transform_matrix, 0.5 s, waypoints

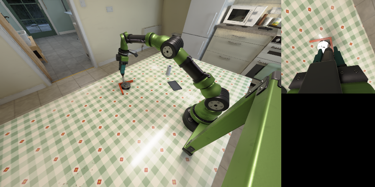R 586 125 154, 11 22 -97, 93 -36 2, 37. Camera 38 445 547, 50 -47 -73, -69 -73 0
matrix: 0.343 0.933 0.105 0.586 0.907 -0.358 0.223 0.125 0.246 0.019 -0.969 0.154; gripper: 0.037

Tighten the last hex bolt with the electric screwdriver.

matrix: 0.347 0.933 0.096 0.582 0.908 -0.360 0.214 0.113 0.235 0.013 -0.972 0.152; gripper: 0.000
